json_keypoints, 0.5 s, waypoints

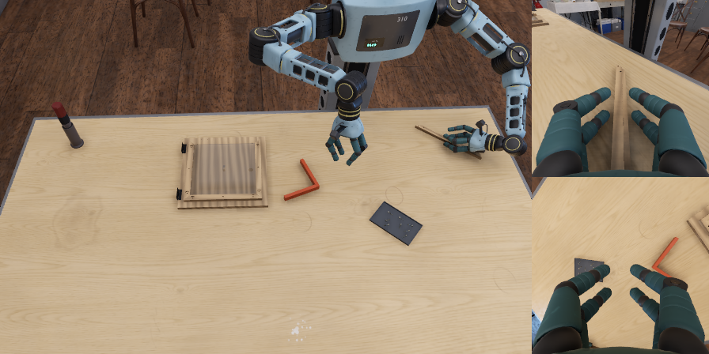R 544 -256 1017, 30 0 -95, -68 -70 -22, 25, tips 19 -21 131, 19 21 131, -19 21 130, -19 -21 131. L 349 246 788, -67 -61 -42, -68 74 0, 23, tips 19 19 131, 19 -20 131, -19 -23 132, -19 24 132. Base. Camera 1272 -632 1995, -58 11 -81, 18 98 1
{"right": {"points": [507.3, -256.2, 1131.6, 559.0, -240.3, 1022.1, 528.3, -272.1, 1012.3], "thumb": [18.9, -20.8, 130.7], "index": [18.6, 20.6, 130.9], "middle": [-18.6, 21.2, 130.4], "ring": [-18.6, -20.6, 131.0]}, "left": {"points": [429.6, 319.6, 838.0, 335.0, 261.7, 787.5, 363.8, 230.2, 787.5], "thumb": [18.6, 18.7, 131.2], "index": [18.6, -20.2, 130.7], "middle": [-18.6, -23.1, 131.7], "ring": [-18.6, 24.1, 131.8]}, "base": [0.0, 0.0, 0.000]}

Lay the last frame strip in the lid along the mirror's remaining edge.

{"right": {"points": [507.6, -255.7, 1131.7, 559.2, -239.9, 1022.2, 528.5, -271.8, 1012.4], "thumb": [18.9, -20.9, 130.6], "index": [18.6, 20.1, 130.9], "middle": [-18.6, 21.2, 130.3]}, "left": {"points": [428.8, 319.4, 835.6, 340.0, 255.2, 785.0, 357.0, 236.7, 785.0], "thumb": [18.6, 8.9, 131.2], "index": [18.6, -11.4, 131.0], "middle": [-18.6, -14.5, 131.1], "ring": [-18.6, 16.5, 131.0]}}
